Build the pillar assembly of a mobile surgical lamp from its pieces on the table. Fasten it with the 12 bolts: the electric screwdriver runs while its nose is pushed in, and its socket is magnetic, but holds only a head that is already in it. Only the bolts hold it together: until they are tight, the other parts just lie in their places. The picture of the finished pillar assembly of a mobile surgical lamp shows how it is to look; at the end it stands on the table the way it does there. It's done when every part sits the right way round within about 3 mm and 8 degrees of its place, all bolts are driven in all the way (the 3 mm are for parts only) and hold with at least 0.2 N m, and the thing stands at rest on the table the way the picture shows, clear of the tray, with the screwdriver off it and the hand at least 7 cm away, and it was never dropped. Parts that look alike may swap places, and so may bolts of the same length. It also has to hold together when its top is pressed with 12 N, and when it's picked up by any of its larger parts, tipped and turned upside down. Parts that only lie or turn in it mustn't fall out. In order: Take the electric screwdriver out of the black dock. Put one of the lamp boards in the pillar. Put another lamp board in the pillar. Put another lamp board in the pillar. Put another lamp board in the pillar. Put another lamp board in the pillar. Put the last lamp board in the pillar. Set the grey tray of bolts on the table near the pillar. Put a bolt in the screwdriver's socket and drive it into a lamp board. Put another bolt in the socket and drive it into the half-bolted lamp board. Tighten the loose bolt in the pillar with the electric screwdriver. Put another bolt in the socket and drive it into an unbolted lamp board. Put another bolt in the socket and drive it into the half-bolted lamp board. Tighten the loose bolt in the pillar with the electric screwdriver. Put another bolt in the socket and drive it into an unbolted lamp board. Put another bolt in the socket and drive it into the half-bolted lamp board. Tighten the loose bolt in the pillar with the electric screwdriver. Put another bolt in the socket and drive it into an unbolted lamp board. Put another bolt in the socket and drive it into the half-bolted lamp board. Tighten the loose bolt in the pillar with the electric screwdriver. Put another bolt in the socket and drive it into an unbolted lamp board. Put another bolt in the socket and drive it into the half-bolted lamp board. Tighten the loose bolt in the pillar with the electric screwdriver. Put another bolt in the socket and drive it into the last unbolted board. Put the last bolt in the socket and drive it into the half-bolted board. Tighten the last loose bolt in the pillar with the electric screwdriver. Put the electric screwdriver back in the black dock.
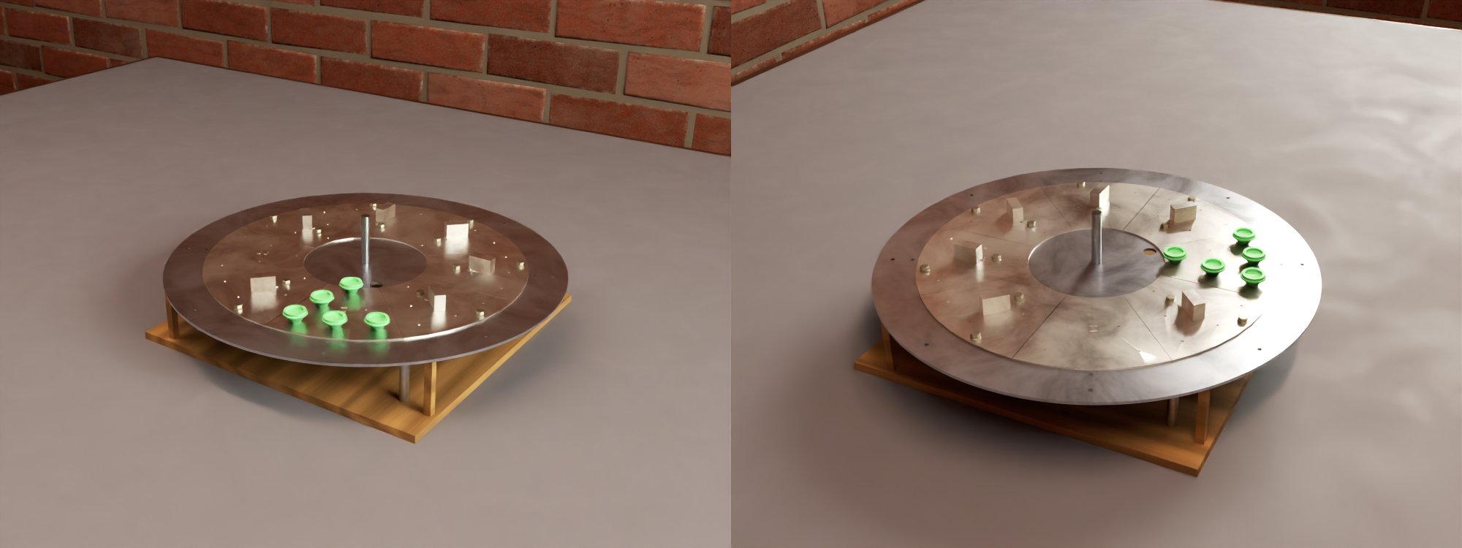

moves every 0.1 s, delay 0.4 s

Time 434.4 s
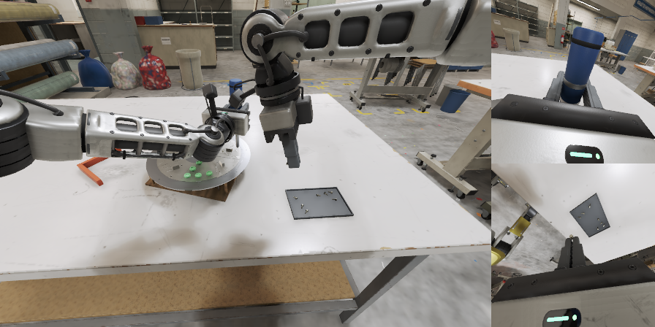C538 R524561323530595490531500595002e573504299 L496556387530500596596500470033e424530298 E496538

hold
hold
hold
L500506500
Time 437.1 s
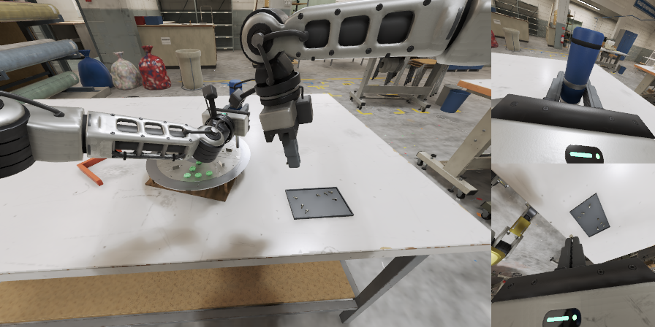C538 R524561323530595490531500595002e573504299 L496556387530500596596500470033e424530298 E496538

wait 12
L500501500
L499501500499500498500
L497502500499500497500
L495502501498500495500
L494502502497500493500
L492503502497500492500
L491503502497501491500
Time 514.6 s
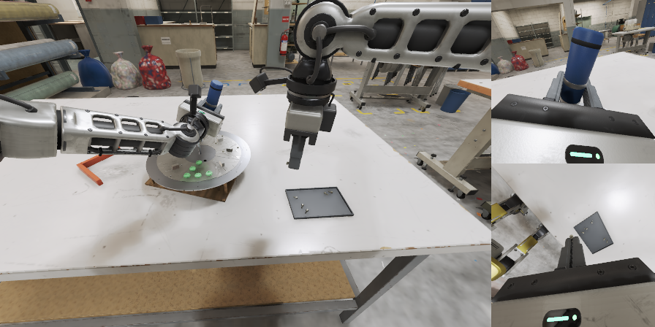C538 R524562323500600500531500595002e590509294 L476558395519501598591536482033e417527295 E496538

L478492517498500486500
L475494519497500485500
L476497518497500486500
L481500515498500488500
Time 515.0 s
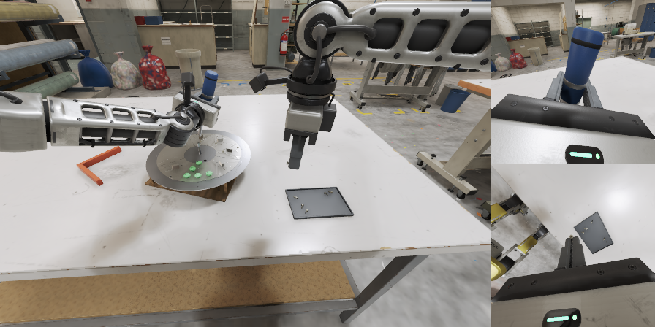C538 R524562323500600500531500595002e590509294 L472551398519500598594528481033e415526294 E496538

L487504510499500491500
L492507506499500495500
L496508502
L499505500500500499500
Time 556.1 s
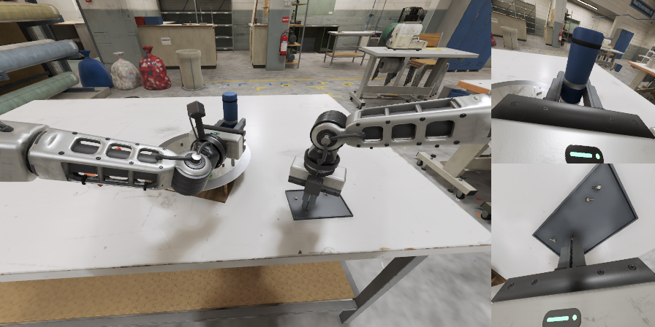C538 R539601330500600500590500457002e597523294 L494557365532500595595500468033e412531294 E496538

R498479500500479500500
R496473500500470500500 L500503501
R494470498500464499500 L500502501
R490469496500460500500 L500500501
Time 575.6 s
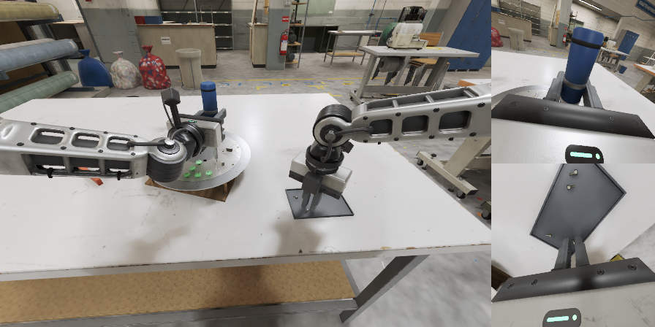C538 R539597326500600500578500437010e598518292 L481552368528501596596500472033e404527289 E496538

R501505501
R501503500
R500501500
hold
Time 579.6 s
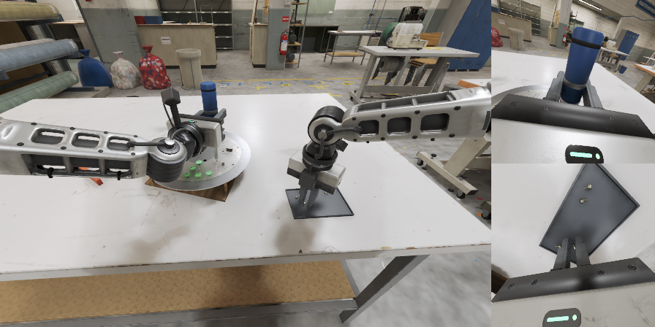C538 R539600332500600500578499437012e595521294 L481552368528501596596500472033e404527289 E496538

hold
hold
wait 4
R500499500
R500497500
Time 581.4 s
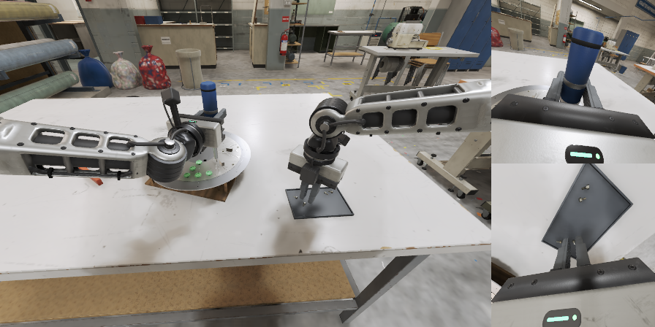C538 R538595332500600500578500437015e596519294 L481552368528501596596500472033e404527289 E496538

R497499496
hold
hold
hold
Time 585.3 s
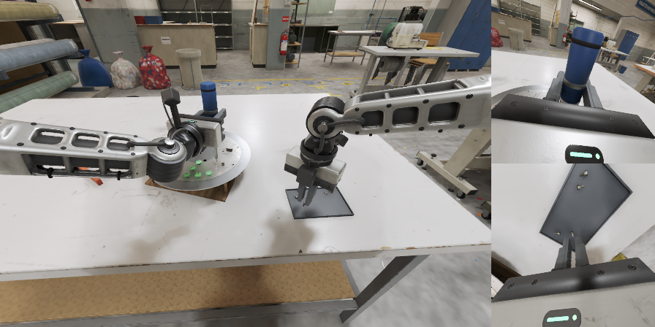C538 R536594329500600500578500437009e595517294 L481552368528501596596500472033e404527289 E496538

R500509499500497500500 L500502501
R500507499 L499501500
R500505499 L499502499
R500503499 L500501498
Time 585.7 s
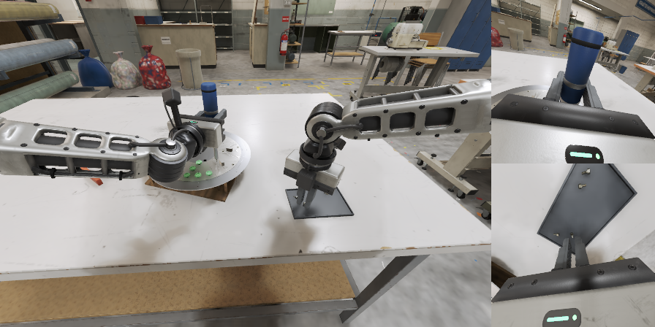C538 R536598328501600500580499440009e595519294 L482554369528501596596500472033e404528289 E496538

L500501498
L501501499
L501501500
L501499501
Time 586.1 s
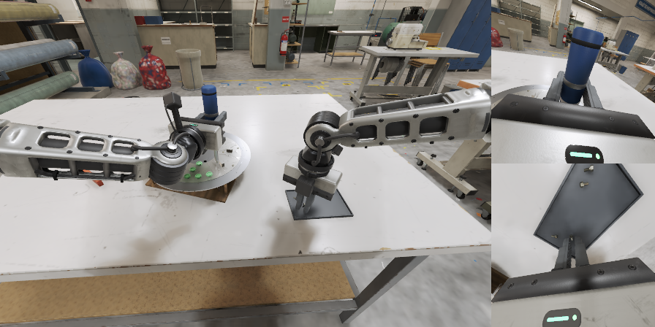C538 R536601328501600500581499441009e594520295 L481555369528500596596500472033e404528289 E496538

L500499502
hold
hold
hold
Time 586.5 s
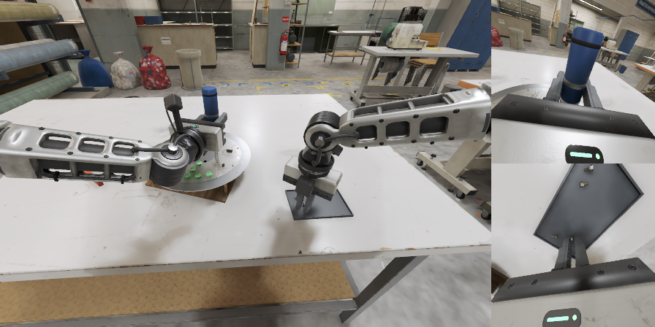C538 R536601328500600500581500441009e594520295 L482555369528501596596500472033e405529289 E496538

L499500500501500500500
L499501500
hold
L500500500
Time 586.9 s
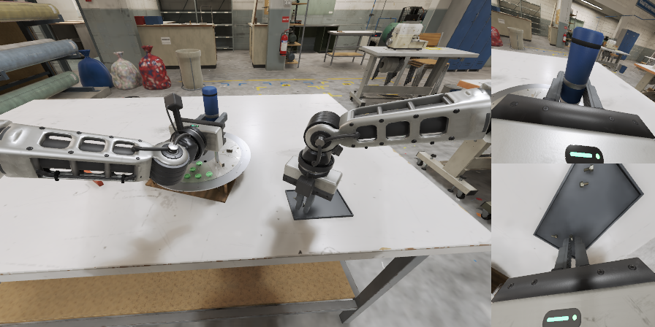C538 R536601328500600500581500441009e594520295 L482555369528501596596500472033e405529289 E496538

L500501499
hold
L501501499
hold
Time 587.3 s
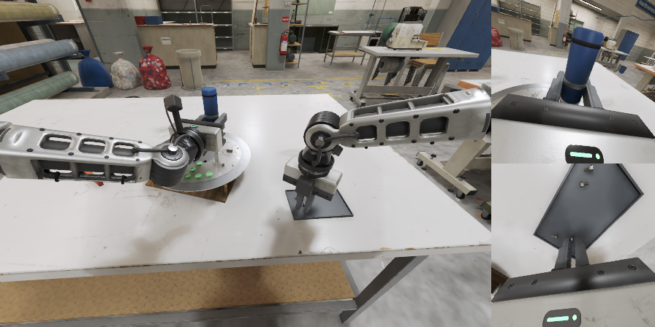C538 R536601328500600500581500441009e594520295 L481556369528501596596499472033e404529289 E496538

L501502501
hold
hold
L499501501
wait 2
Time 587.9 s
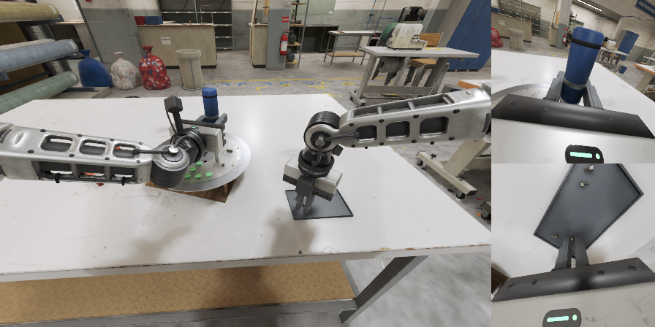C538 R536601328500600500581500441009e594520295 L482556369528501596596500472033e405529290 E496538

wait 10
R500501500500500500491
L500501500
L500502500
L500504500
L500505500
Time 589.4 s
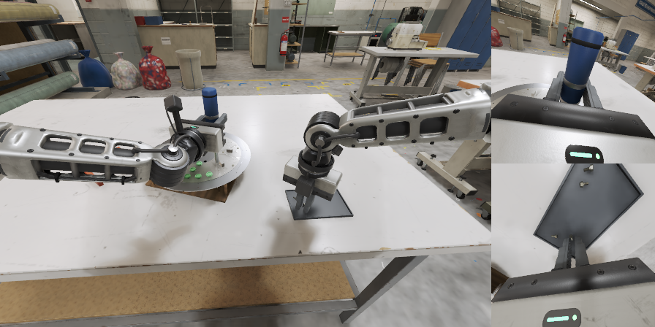C538 R536601328500600500581500441009e594520295 L482556369528501596596499472033e404529290 E496538

L500505500
L500505500
R500500500
R500498500500499500500
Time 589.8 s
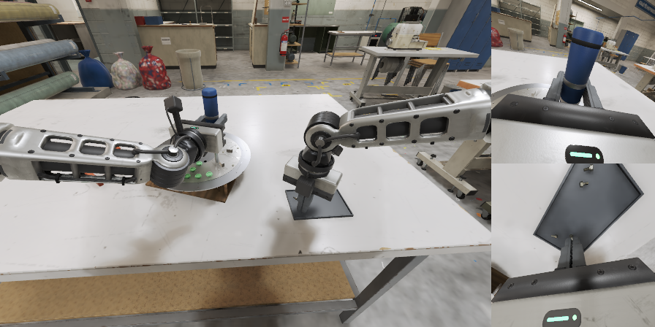C538 R536601328500600500581500441002e594520295 L482556369528500596596500472033e404530290 E496538

R500494501500495500500
R500489502500490500500 L500504501
R499483501500482500500 L500505501
R498477501500474500500
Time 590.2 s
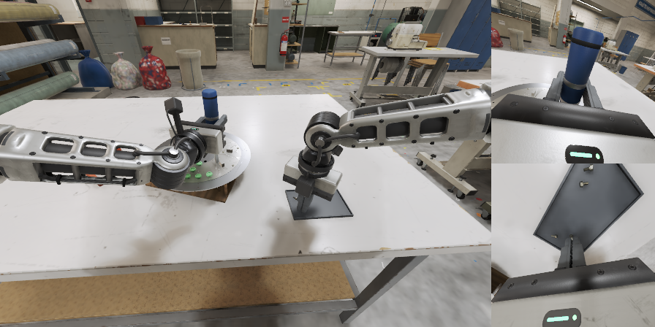C538 R536601328500600500581500441002e595520295 L482557369528500596596500472033e404530290 E496538

R496473500500467500500
R495472498500462500500
R493472496500459500500
R491473495500458500500
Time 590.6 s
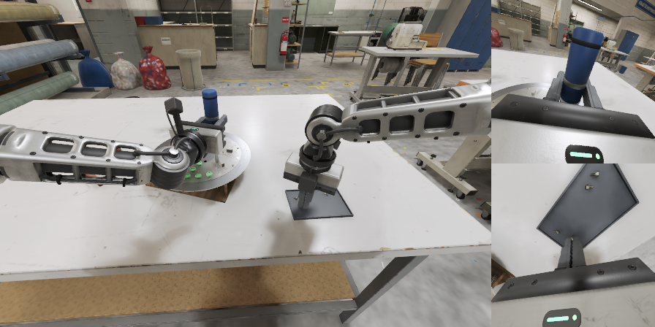C538 R535595328500600500591500459002e595518294 L482557369528500596596500472033e404530290 E496538

R489474495500458500500e495490499
R488474495500459500500 L501502500
R487474495500459500500 L501500501
R487474495500458500500 L501499501
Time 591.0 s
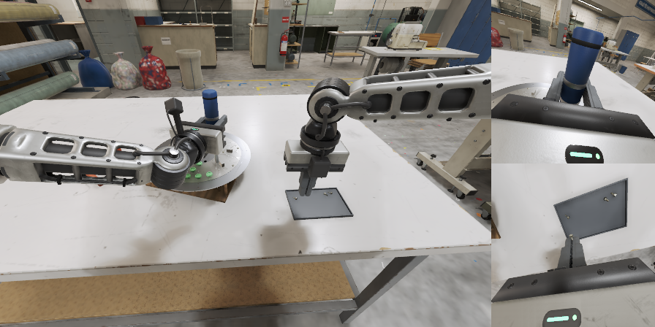C538 R533583327500600501599500514002e595515293 L482557369528500596596500472033e404530290 E496538

R488476496500461500500 L500499501
R490479497499467500500
R492484497499475500500
R495489498500483500500
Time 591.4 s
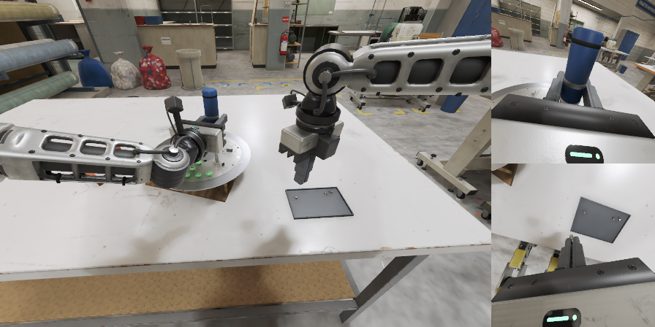C538 R528571325500600501573500568002e593511293 L482556369528501596596500472033e405529290 E496538

R498494499500491500500e499495499
R499498500500496500500
hold
R500501500
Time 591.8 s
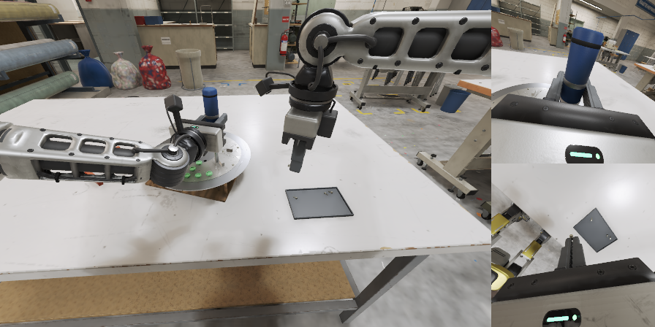C538 R524563323500600500537500593002e590509294 L482556369528501596596500472033e404529290 E496538

hold
hold
hold
hold
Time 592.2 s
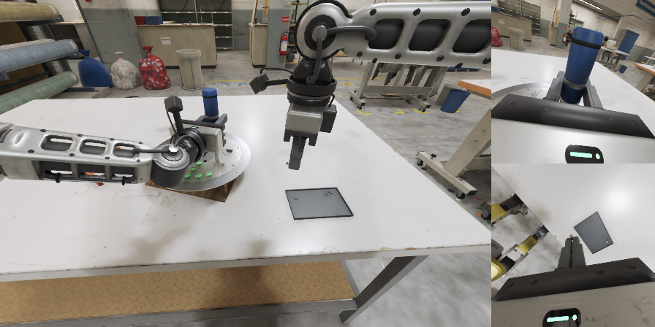C538 R524562323500600500531500595002e590509294 L482556369528501596596500472033e404529290 E496538

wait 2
L500501500
L500503500
L499505500
L499506501
L500506501
L500506501
hold
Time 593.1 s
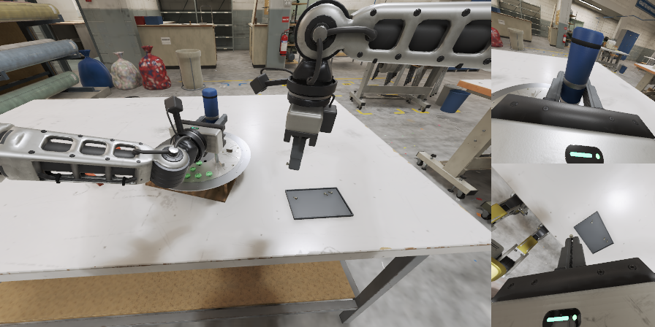C538 R524562323500600500531500595002e590509294 L482556369528500596596500472033e404530290 E496538

hold
L500505500
hold
hold
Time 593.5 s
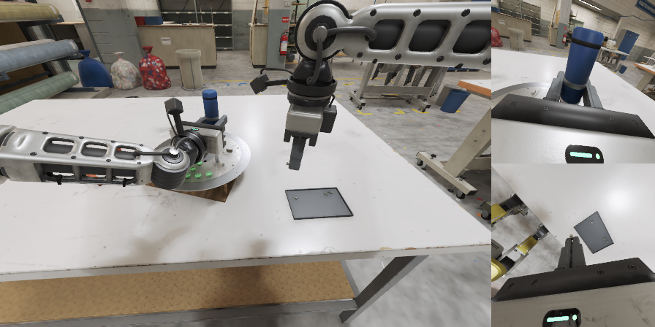C538 R524562323500600500531500595002e590509294 L482557369528501596596500472033e404530290 E496538

L499505501
hold
L500505501
hold
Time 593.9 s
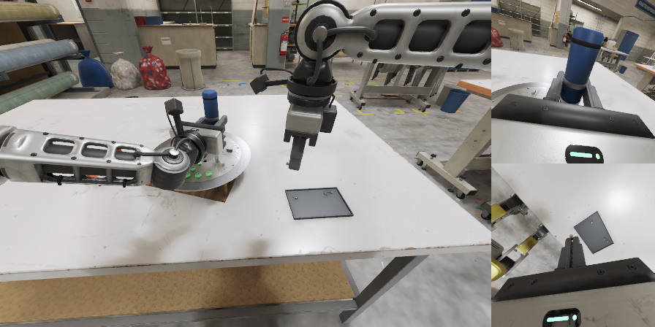C538 R524562323500600500531500595002e590509294 L482557369528500596596500472033e404530290 E496538

hold
hold
hold
hold
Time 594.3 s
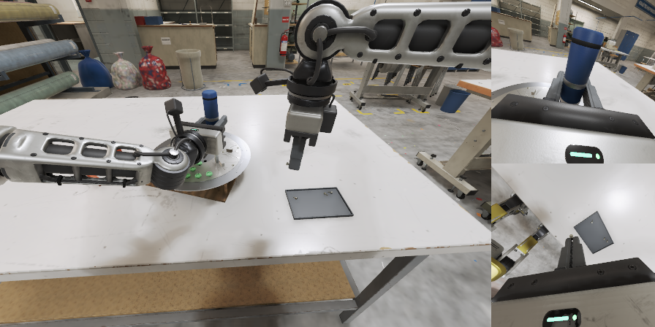C538 R524562323500600500531500595002e590509294 L482557369528500596596500472033e404530290 E496538

hold
hold
hold
L500504501
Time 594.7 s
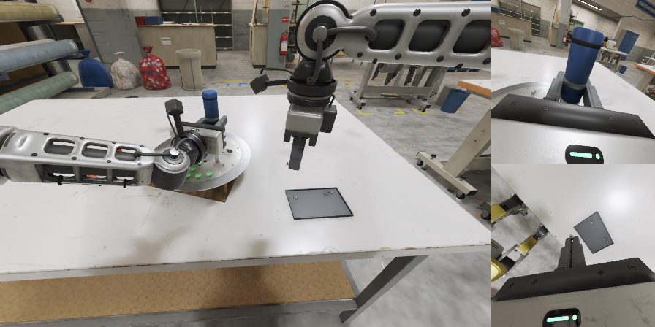C538 R524562323500600500531500595002e590509294 L482557369528500596596500472033e405530290 E496538

L500502501
L500500501
L500500501
L500500500
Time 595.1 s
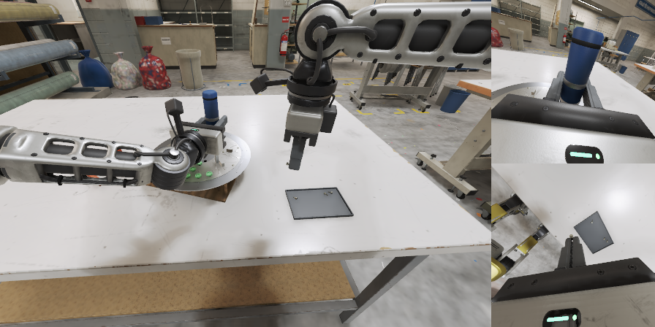C538 R524562323500600500531500595002e590509294 L482557369528500596596500472033e405530290 E496538

hold
hold
hold
hold
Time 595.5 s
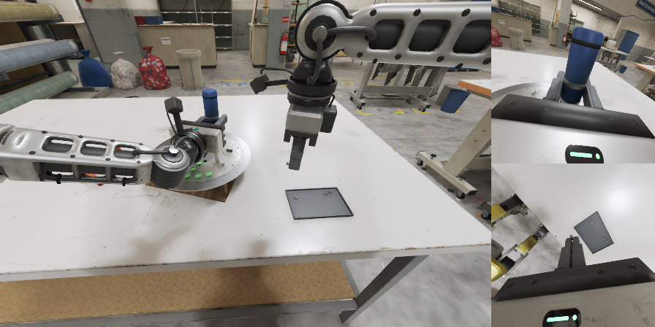C538 R524562323500600500531500595002e590509294 L482556369528501596596500472033e404530290 E496538

hold
hold
hold
hold
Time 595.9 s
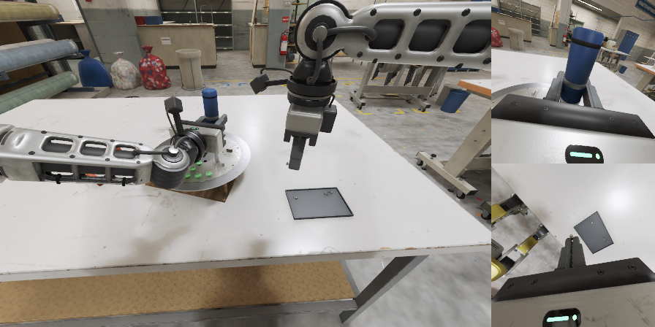C538 R524562323500600500531500595002e590509294 L482556369528500596596500472033e404530290 E496538

hold
hold
hold
hold
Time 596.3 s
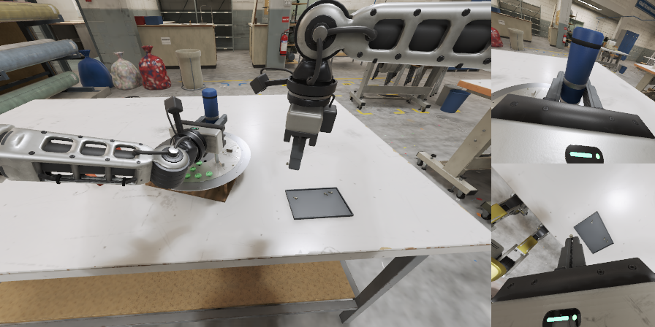C538 R524562323500600500531500595002e590509294 L482556369528500596596500472033e404530290 E496538

hold
hold
hold
hold
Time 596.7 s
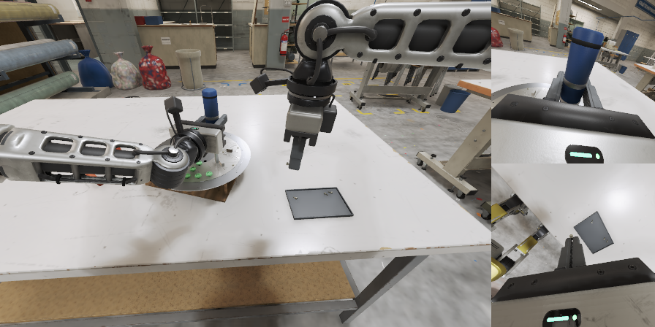C538 R524562323500600500531500595002e590509294 L482556369528500596596500472033e404530290 E496538

L499501501
L498502501500500498500
L496502501499500496500
L494502502498500495500
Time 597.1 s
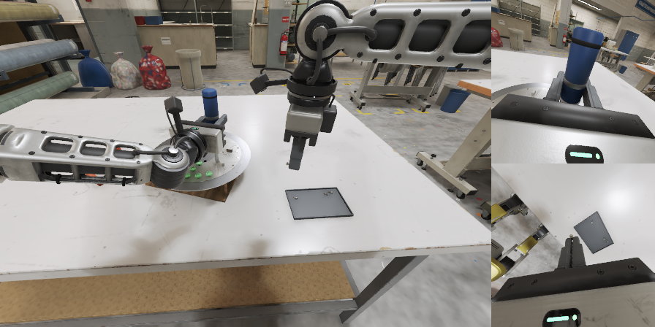C538 R524562323500600500531500595002e590509294 L482556369528500596596500472033e404530290 E496538

L493502503498500493500
L492502503498500492500
L491502503498500492500
L491502503498500491500
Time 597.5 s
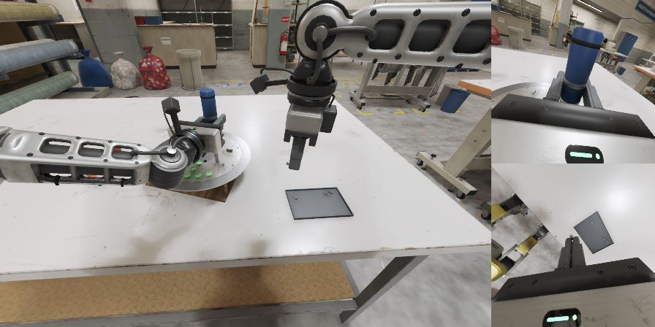C538 R524562323500600500531500595002e590509294 L480556369528500596596495472033e403531289 E496538

L490503503497500491500e494503496
L490503503497500491500
L491503502497500491500
L492504502497500492500
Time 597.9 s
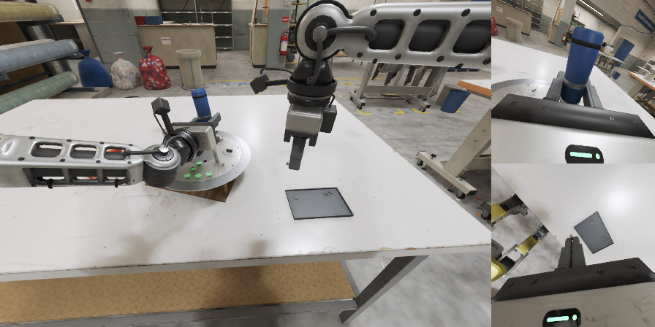C538 R524562323500600500531500595002e590509294 L476557370528500596594483472033e400533287 E496538

L493504502498500493500
L494503502498500494500
L496501501498500495500
L498498501
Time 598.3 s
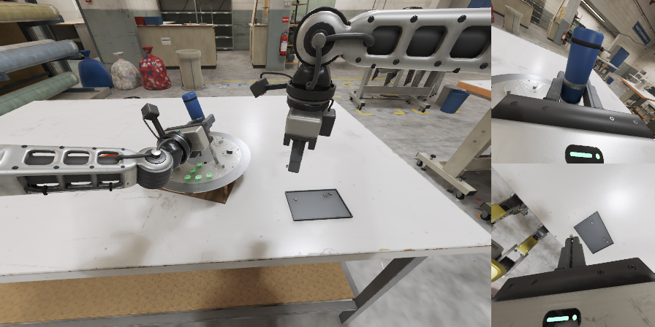C538 R524563323500600500531500595002e590509294 L472559371528500596591469473033e397537285 E496538

L501494500
L503487499500500500500
L507481497501500502500
L512482496502500506500
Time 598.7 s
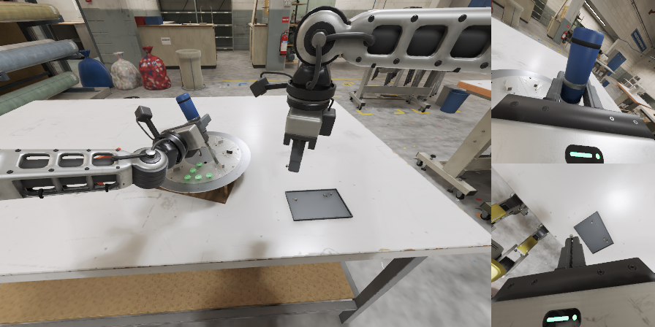C538 R524563323500600500531500595002e590509294 L470560372528500596589463474033e396538284 E496538

L519486495503501509500
L526489494504501511500
L530493492504501513500e521485513
L531496490504501514500
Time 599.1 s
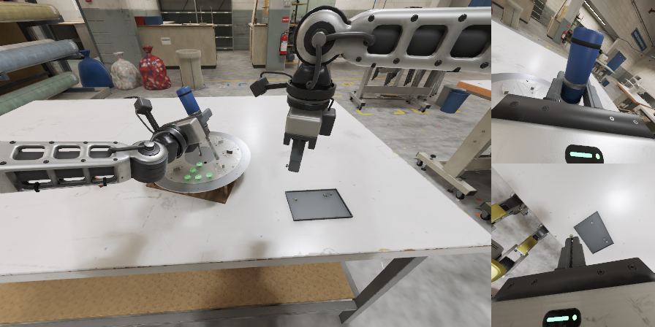C538 R524563323500600500531500595002e590509294 L473554371528501596590467473033e397534284 E496538

L529498490504502514500
L524500491504502511500
L518505494503501508500
L511507496501500505500
